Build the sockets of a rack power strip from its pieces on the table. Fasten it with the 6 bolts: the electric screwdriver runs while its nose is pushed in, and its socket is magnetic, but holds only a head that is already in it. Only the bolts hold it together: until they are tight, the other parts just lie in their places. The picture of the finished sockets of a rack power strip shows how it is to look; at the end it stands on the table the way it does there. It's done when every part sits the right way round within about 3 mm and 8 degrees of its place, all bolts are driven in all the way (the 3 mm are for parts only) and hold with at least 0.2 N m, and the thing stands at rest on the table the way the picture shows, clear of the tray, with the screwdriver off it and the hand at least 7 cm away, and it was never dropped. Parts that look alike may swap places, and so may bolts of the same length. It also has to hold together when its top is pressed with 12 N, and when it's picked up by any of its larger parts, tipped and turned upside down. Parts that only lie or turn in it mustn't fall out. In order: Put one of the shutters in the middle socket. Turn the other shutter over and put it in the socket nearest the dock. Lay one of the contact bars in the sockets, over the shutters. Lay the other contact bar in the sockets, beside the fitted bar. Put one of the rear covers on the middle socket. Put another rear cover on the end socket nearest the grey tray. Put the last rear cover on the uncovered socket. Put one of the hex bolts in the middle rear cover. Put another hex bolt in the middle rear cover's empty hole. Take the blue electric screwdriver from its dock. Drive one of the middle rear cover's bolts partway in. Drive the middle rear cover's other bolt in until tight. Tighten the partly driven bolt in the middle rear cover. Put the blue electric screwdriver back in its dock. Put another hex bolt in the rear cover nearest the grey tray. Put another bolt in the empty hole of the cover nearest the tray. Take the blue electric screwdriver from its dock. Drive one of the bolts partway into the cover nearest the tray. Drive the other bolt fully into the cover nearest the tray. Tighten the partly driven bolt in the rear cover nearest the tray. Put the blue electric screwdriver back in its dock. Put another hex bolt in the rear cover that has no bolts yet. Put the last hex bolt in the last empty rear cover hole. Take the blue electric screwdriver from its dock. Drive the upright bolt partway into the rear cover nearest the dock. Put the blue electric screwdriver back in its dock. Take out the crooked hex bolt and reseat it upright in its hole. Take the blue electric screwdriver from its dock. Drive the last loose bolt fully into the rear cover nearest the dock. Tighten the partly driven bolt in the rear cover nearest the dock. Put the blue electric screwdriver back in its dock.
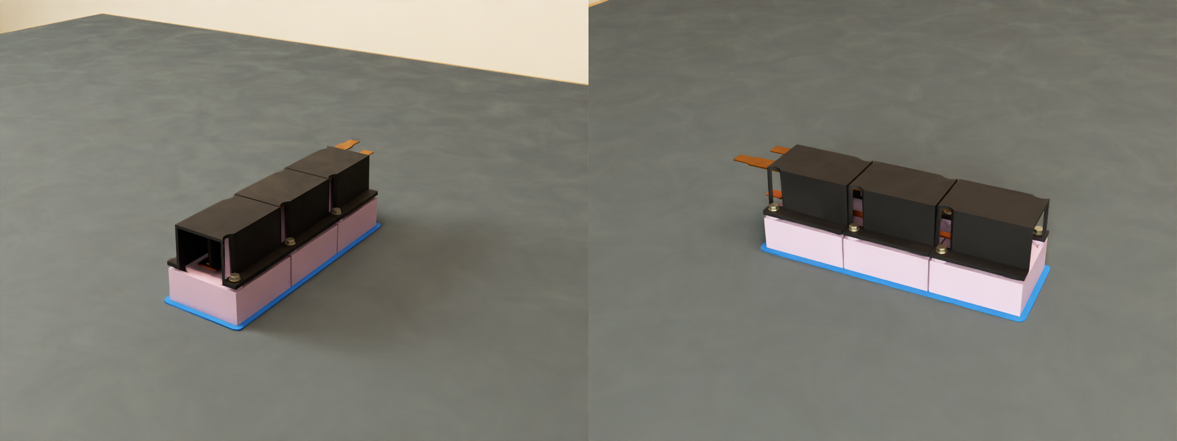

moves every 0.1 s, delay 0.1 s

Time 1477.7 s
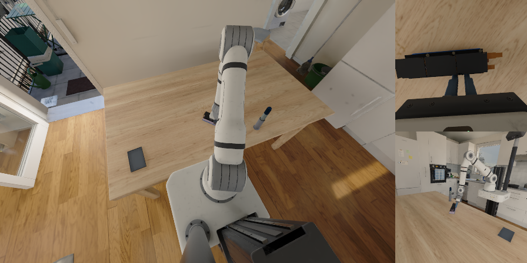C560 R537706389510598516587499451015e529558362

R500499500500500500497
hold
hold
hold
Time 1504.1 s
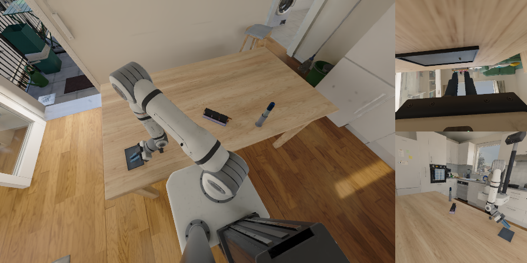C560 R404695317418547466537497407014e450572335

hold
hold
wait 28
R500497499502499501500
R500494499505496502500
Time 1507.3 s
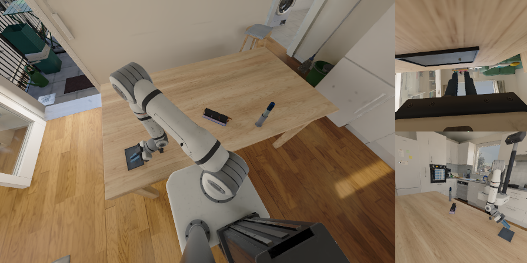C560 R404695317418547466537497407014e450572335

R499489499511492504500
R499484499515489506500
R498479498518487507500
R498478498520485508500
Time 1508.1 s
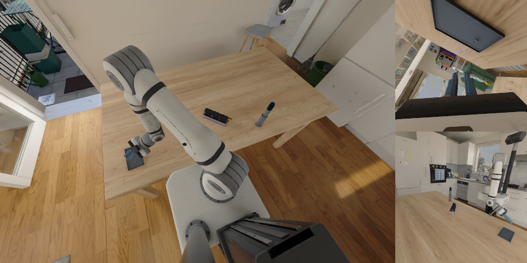C560 R402680316422550461562547437014e456558330

R497479499521484508500
R498478499521484508500
R498478499521485508500
R497477498521484509500
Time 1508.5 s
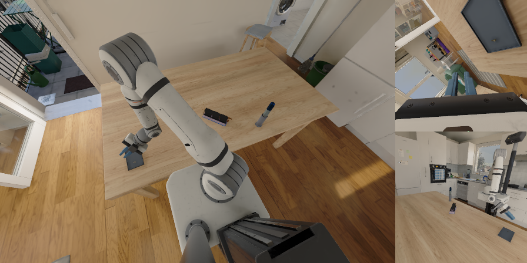C560 R401670316425553459565570470014e460549325

R497478498521484509500
R497478498521484508500
R498478498521484508500
R497477498521484509500
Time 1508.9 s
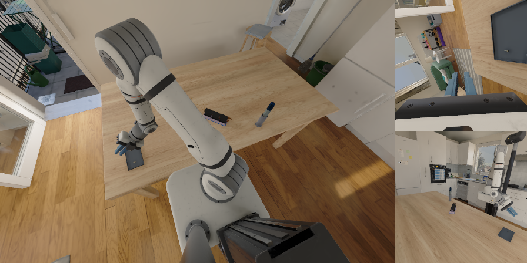C560 R399660315428556459558581509014e466541319

R497478499521485509500
R497478499522485508500
R497478500522484508500
R498478500521484508500
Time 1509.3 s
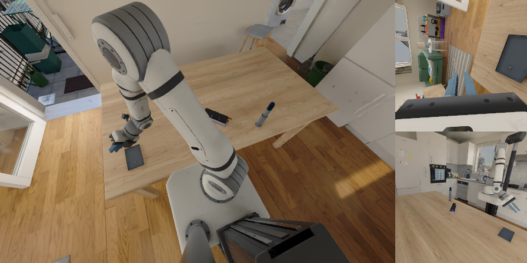C560 R398651315430560462542578547014e472533313

R498478500521484509500
R497478499521484509500
R497477499521485508500
R497477499521485508500
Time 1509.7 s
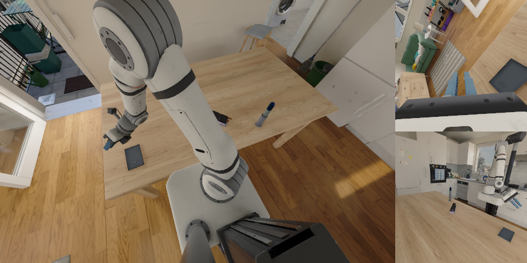C560 R397641314431563464518562576014e478528308

R498476499521484509500
R498477499521484509500
R498478500522484508500
R497479500521485508500
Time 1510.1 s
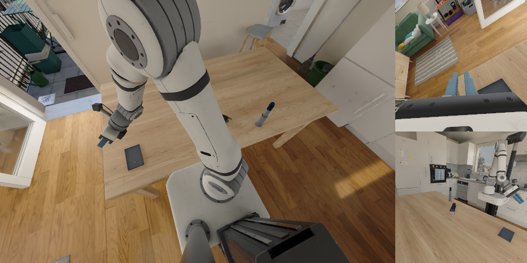C560 R396631313431565469491536593014e485523302

R497480500520486508500
R498482499518487507500
R499486499513490505500
R499490500508494503500
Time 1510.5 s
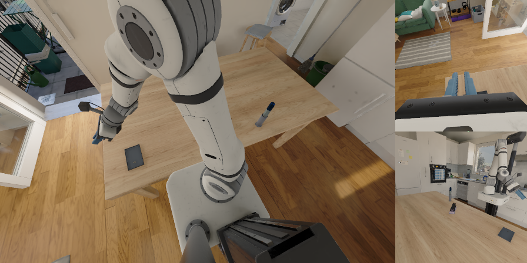C560 R395623313430566473470507595014e491519297

R499495500504497502500
R500498500
hold
hold
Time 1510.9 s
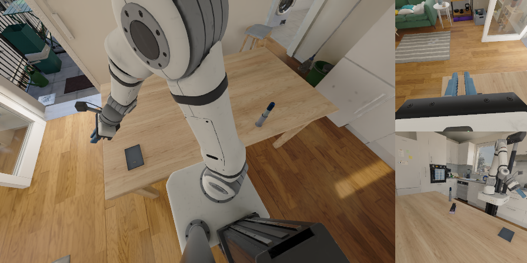C560 R395621313429566474466501594014e493519296

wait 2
R500501500
R500503500
R500507500e500507500
R500511500e501513499
R500516500e502518499
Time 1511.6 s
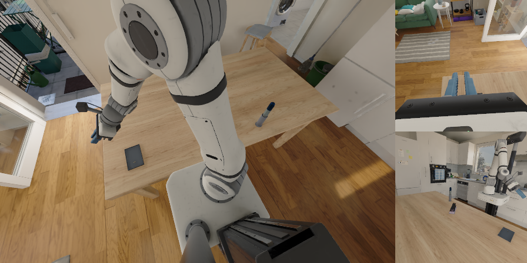C560 R395622313429566474466501594014e492519296

R500519500e501520499
R500524500e500524500
R500527500e500528500
R500531500e501532499
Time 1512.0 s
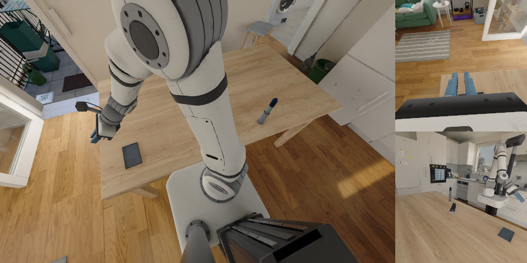C560 R395621313429566474466501594014e493519296

R500533500e502536498
R500536500e505541497
R500537500e508546496
R500538500e511551494
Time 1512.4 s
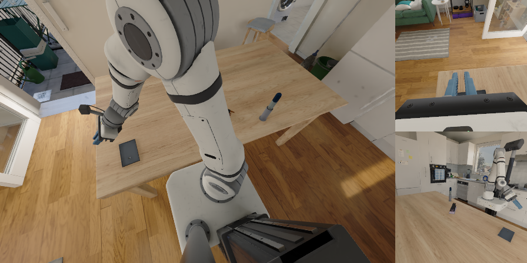C560 R395625313429566474466501594014e490520298

R500539500e515556492
R500539500e519560489
R499538500e523563487
R499537501e527566485
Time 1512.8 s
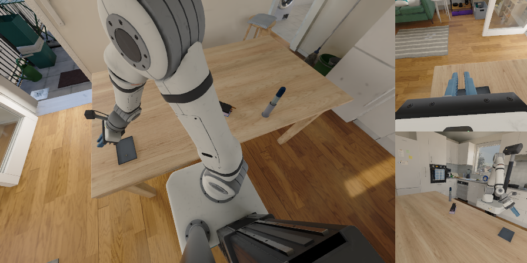C560 R395632313429566474466501594014e486522300

R499535501e531568482
R499532500e534568480
R499529500e537567479
R499525501e539565478
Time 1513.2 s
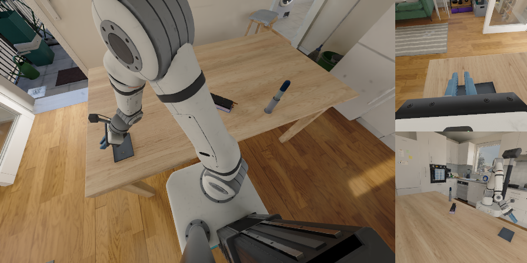C560 R395636312429566475466501594014e483524302

R499522501e540562477
R499517500e540558477
R499513500e539552478
R499508501e536545480
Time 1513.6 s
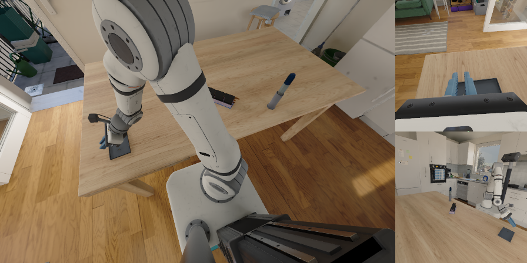C560 R395635312429566475467501594014e484523301

Re532538482
Re527530485
R500500500e521523488
Re515517492
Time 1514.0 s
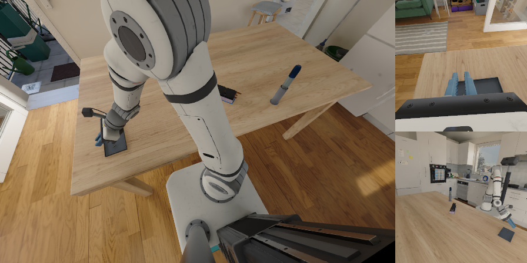C560 R395627313429566474466501594014e489520298

hold
hold
hold
hold
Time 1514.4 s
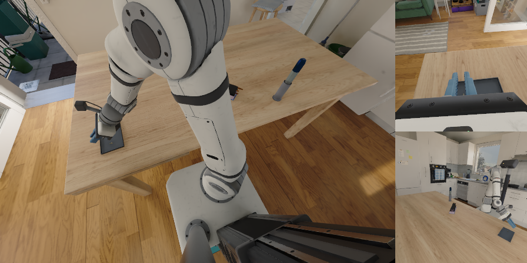C560 R395620313429566474466501594014e493519296

hold
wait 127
R500500500
R501501500
R502502501
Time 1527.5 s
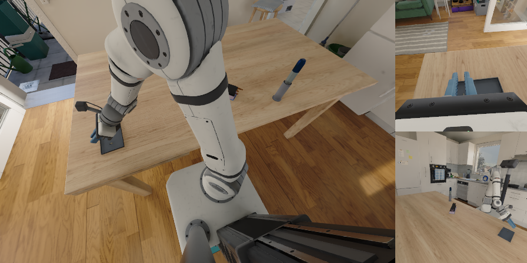C560 R395621313429566474466501594014e493519296

R503505502500501501500
R504508502
R506510502500501502500
R507512503500502503500
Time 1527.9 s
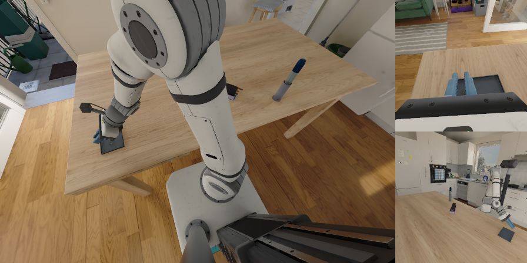C560 R396623313428565474467501594014e492519297

R507513503499502503500
R507513503499501502500
R507512504500501502500
R507512503500502502500
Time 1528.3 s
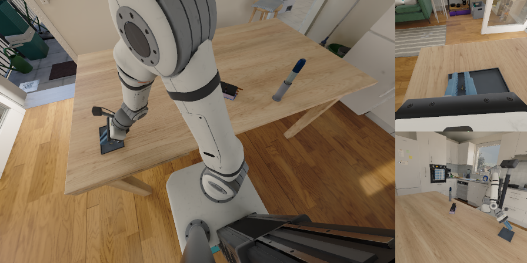C560 R399629315425562475469500595014e490520300

R506511502500502502500
R506510502499501502500
R505507502
R503504501
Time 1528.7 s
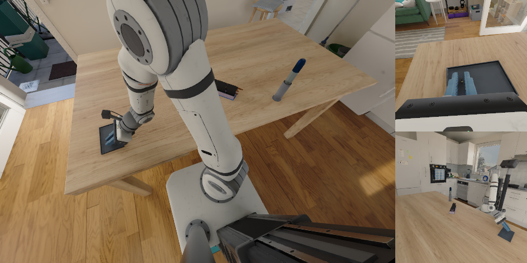C560 R402634316423559476471500596014e488522303

R501502500
hold
hold
hold
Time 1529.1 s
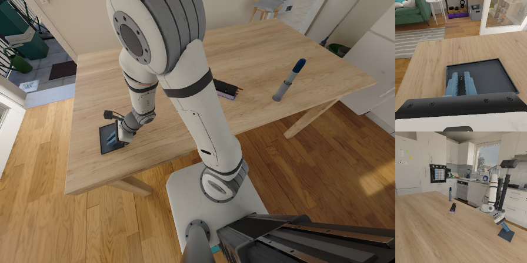C560 R403634316423559476471500596014e487523304

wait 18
R500501500
R501502500
R501502500
hold
hold
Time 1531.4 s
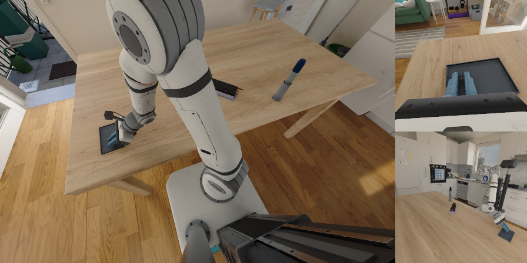C560 R403635316423559476471500596014e487523304

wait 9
R500500500500500500495
hold
hold
R500500500500500500497
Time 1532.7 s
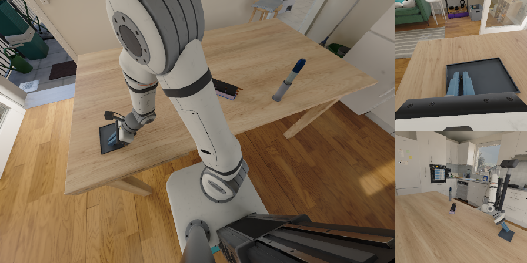C560 R403635316423559476471500596007e487523304

hold
hold
hold
hold
R500500500500500500504
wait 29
R500498500
R500496500
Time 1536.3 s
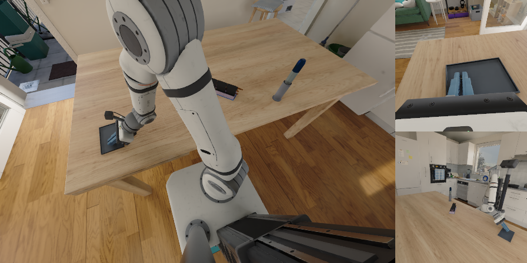C560 R403635316423559476471500596005e486523304

R502492501
R504489503501499499500
R511489509503498496500
R519492516506497493500
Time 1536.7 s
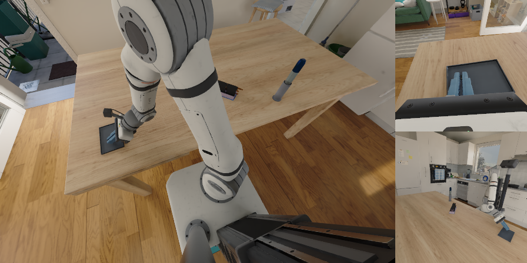C560 R404631317424560476470500595005e489521303

R528493525508495491500
R535495531509493489500
R539497534510493487500
R540498535511493487500
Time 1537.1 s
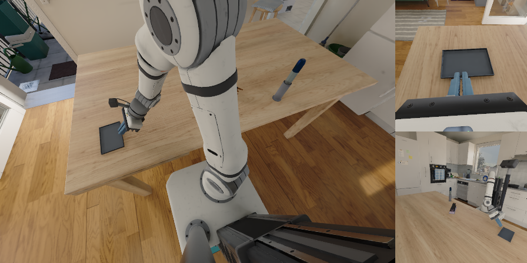C560 R417629328435573478462493592005e498518301

R541498534511494487500
R543499534510494488500
R543500532509494488500
R544500531509494488500
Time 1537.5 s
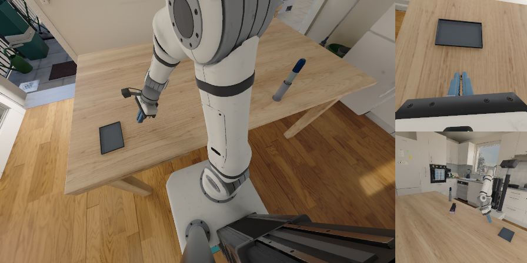C560 R434628342450585485452487587005e505516300

R545500530509494488500
R547499530509494489500
R548499529509494489500
R549499527509494489500
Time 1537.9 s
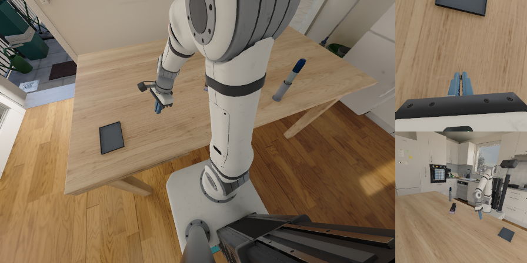C560 R453628354466594493442485580005e510516299

R549499525509494489500
R549499524509494489500
R549498523509494489500
R550497521509494489500
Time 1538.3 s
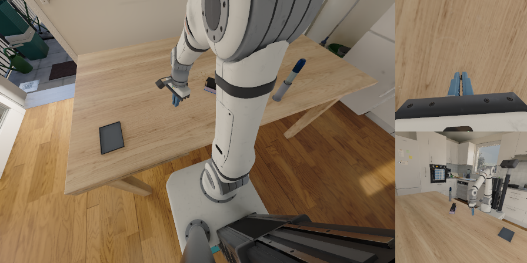C560 R474628365480598503433484573005e514515298

R551497520509494489500
R552498519509494488500
R553497518509494488500
R554496517509494488500
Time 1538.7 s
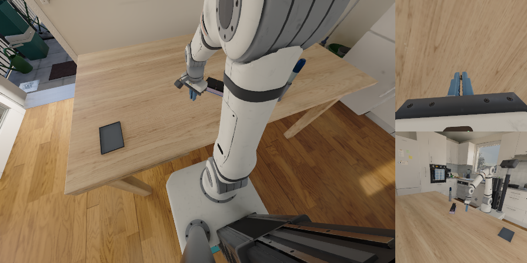C560 R496627373495599515425487565005e518514296

R554496515509494488500
R552497513510493488500
R550497512510493488500
R548498511510494488500
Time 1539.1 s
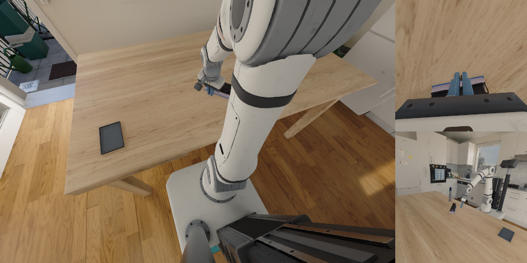C560 R518625379509595528418491556005e521514292

R539501510508495490500
R528503508506496493500
R517506505503498495500
R508508503
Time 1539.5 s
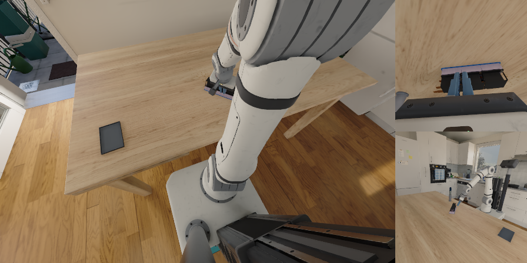C560 R533626383518590539413496550005e522513291

R503508503
R502506502
R501503501
hold
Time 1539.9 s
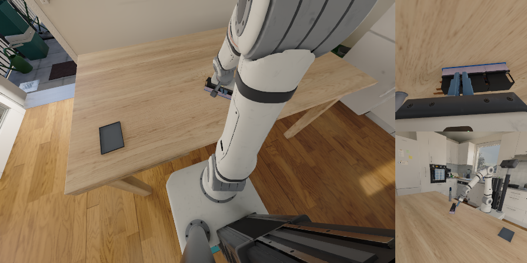C560 R534629384519590539413497550005e523514295

hold
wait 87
R501500501
R502501505
R504502509
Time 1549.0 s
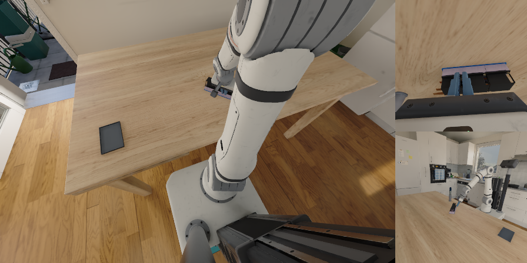C560 R534629384519590539413497550005e523514295

R503502508499500500500
R502500504
hold
hold
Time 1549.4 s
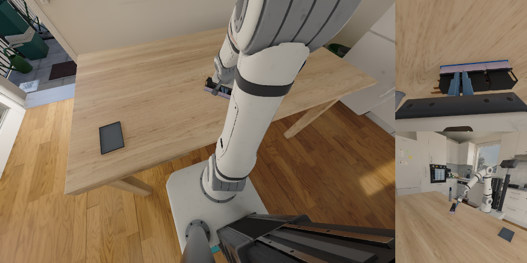C560 R536630387519590538413498550005e523515298

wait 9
R500500500500500501500
R500500499500499502500
R500500499500498502500
hold
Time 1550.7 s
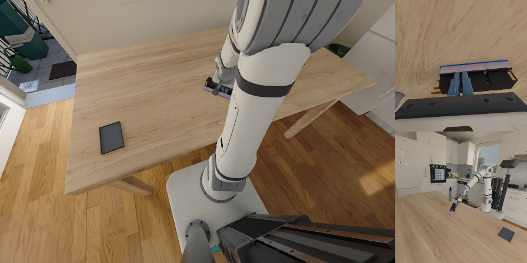C560 R536630387517591538413496549005e523515298

hold
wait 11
R500502500
R500504500e500504500
R500504500
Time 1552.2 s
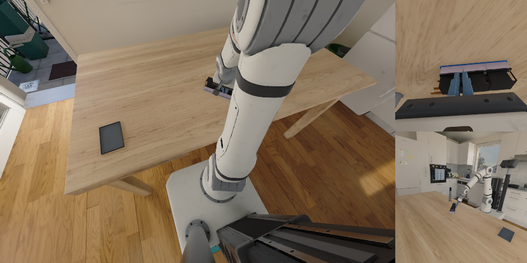C560 R536630387517591539412496548005e523515298

hold
hold
hold
hold
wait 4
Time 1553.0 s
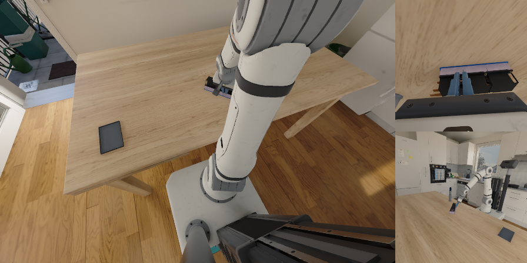C560 R536630387517591539412496548005e523515298

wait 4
R500501500
R500503500e500504499
R500504500
hold
hold
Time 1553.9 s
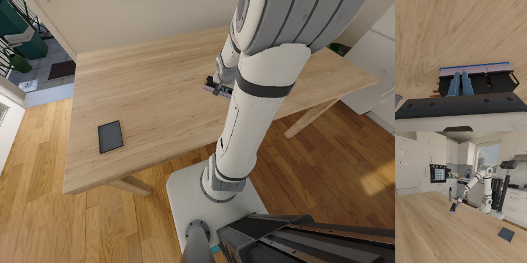C560 R536630387517591539412496548005e523515298

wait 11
R500502500501500500500
R501501500503500498500
R501501500504500497500
R500501500504500498500
